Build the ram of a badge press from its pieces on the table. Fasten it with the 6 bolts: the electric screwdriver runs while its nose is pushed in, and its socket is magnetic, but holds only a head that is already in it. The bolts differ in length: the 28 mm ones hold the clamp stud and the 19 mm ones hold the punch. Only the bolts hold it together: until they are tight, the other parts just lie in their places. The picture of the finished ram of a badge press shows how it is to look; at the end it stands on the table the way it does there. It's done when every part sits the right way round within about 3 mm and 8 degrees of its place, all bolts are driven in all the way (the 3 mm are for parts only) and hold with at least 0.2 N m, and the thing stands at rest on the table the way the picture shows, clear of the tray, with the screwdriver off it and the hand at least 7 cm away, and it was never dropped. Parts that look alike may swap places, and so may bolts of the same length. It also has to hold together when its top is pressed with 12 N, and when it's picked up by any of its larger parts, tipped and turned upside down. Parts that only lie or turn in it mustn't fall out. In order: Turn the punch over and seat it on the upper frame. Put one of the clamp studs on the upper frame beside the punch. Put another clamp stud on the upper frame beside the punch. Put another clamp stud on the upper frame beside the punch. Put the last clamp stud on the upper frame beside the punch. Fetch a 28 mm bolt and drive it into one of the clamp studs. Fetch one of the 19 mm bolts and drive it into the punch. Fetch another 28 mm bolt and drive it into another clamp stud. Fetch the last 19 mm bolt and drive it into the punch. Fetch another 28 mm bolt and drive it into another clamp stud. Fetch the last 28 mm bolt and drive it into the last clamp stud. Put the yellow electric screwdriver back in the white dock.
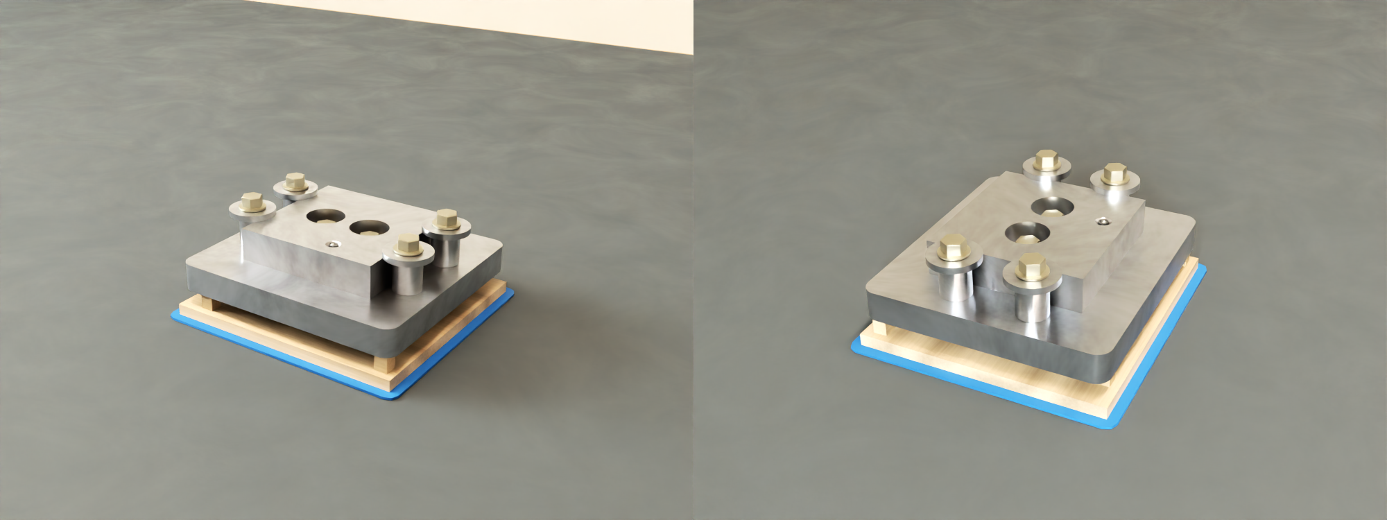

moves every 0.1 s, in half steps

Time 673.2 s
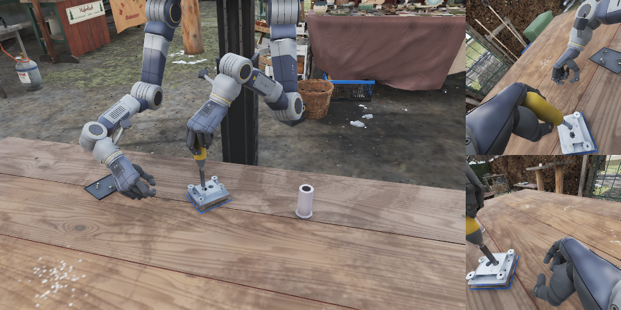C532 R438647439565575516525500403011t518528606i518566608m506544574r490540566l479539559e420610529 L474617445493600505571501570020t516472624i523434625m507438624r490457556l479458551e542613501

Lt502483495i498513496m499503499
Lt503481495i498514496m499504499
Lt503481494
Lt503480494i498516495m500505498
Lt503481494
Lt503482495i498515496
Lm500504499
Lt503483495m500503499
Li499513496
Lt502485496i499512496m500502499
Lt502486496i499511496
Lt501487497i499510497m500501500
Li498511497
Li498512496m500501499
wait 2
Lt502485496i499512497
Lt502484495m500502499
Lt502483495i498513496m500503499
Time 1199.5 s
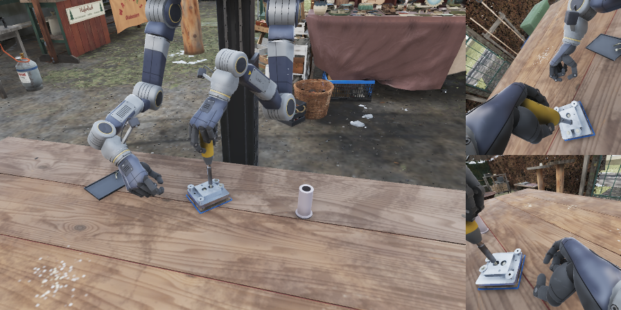C532 R444648441565575516525500403011t517528606i518565608m506544574r490540566l479539559e419611533 L478617450505600501571495570027t517476624i524433625m506434625r489457556l478458551e536615506

hold
hold
hold
hold
hold
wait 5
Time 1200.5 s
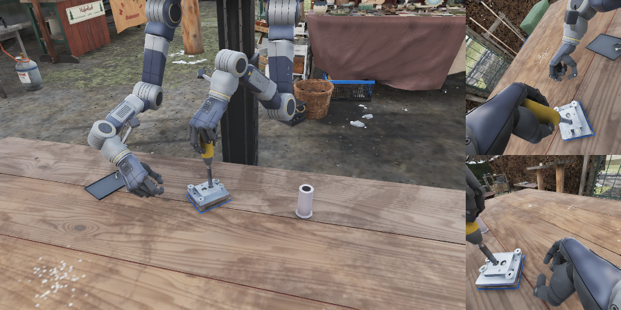C532 R444648441565575516525500403011t517528606i518565608m506544574r490540566l479539559e419611533 L478618450506600502571495570027t517476624i524433625m506433625r489457556l478458551e536615506

hold
hold
hold
hold
hold
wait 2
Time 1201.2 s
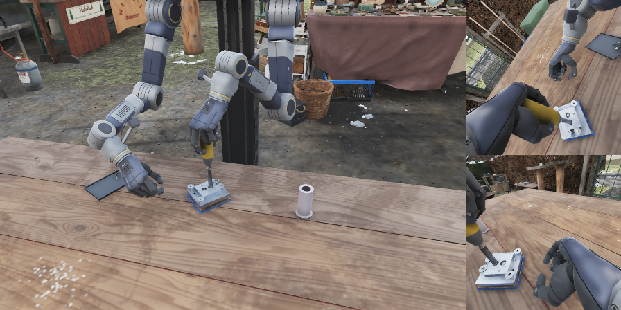C532 R444648441565575516525500403011t517528606i518565608m506544574r490540566l479539559e419611533 L478618449506600501571495570027t517476624i524433625m506433625r489457556l478458551e537615507

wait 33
L500494502
L502490502
L502484502
L502486502
hold
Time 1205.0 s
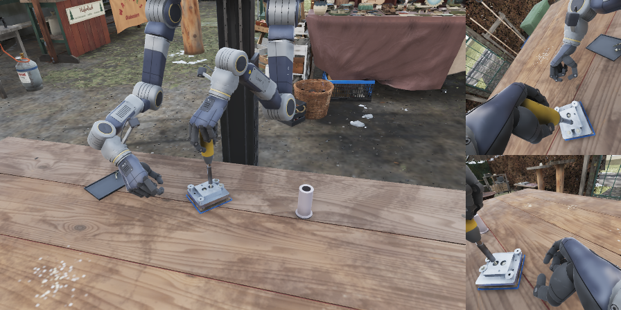C532 R444648441565575516525500403011t517528606i518565608m506544574r490540566l479539559e419611533 L478616449506600501571495570027t517476624i524433625m506433625r489457556l478458551e536615506

L500500502
L500504502
L500504504
L500504502
hold
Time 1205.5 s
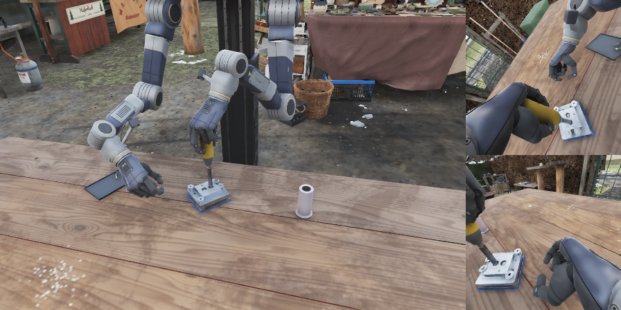C532 R444648441565575516525500403011t517528606i518565608m506544574r490540566l479539559e419611533 L478618449506600501571495570027t517476624i524433625m507433625r489457556l478458551e537615507

hold
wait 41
Lt503470490
hold
hold
hold
